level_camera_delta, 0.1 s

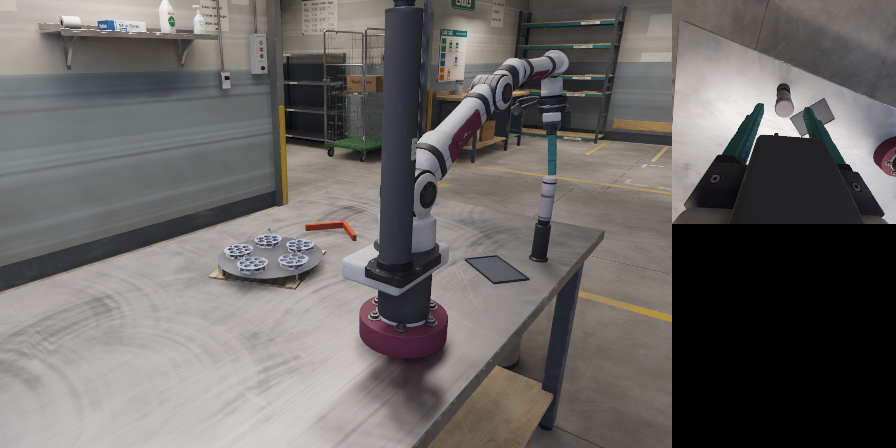R 542 261 1173, 12 99 -6, -41 0 -91, 58. Camera 510, 0 33 94, 100 1 0

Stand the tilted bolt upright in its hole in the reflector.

R496501502
